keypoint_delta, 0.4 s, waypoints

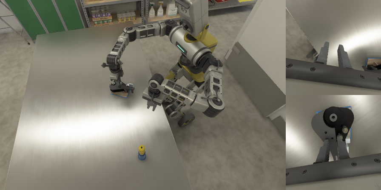R -173 872 688, 5 100 -1, 19 0 98, 21. L 46 810 447, -8 98 -16, -88 0 47, 23. Base. Camera 1743, 0 83 55, 100 0 0

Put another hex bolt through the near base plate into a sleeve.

R448516599562492519532492510 L500500500
